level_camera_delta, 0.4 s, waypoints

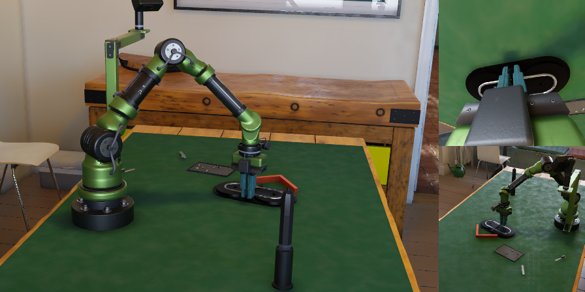R 104 663 1741, 0 100 0, -90 0 44, 11. Camera 1449, 1 29 96, 100 -3 0

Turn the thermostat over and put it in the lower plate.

R500502500500500500515
